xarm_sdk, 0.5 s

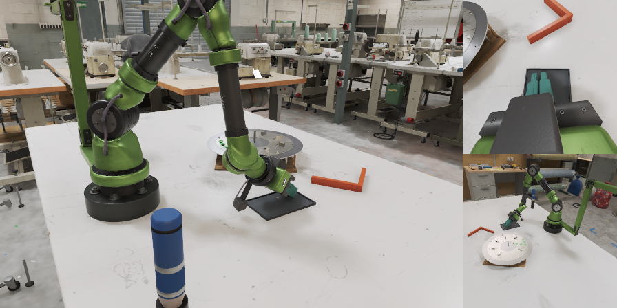R 359 -188 21, 78 13 -61, 17 -99 0, 6. Camera -172 -743 401, 51 79 -35, 84 -54 1
arm.set_servo_cartesian([358.7, -188.4, 21.4, 179.7, -52.3, 9.7])
arm.set_gripper_position(56)

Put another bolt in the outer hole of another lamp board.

arm.set_servo_cartesian([358.6, -188.4, 26.2, 179.7, -52.1, 9.7])
arm.set_gripper_position(3)
